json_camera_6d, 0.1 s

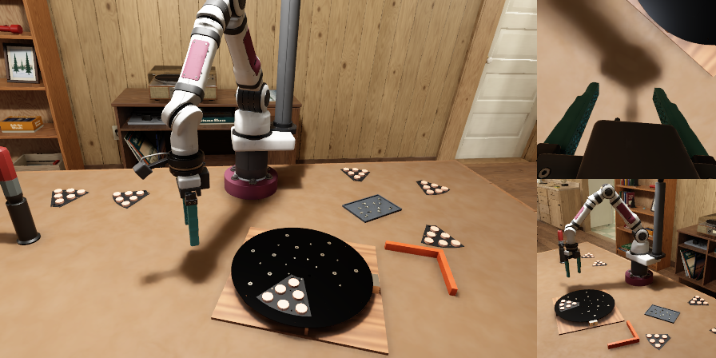R -163 106 715, -3 90 44, 34 43 -84, 68. Camera 520, 4 -89 -46
{"arm": {"position": [-0.163, 0.106, 0.715], "rotation": [0.940, -0.123, 0.319, 0.340, 0.427, -0.838], "gripper": 0.068}}

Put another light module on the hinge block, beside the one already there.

{"arm": {"position": [-0.205, 0.090, 0.741], "rotation": [0.993, -0.007, 0.121, 0.111, 0.457, -0.882], "gripper": 0.068}}
